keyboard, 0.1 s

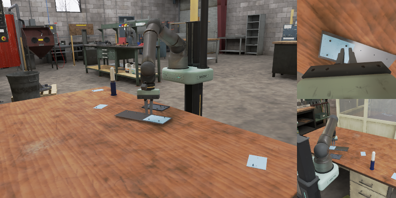R -11 402 1228, -1 100 -9, -99 0 15, 13. Base. Camera 1209, -1 26 97, 100 3 0

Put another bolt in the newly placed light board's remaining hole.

> r2
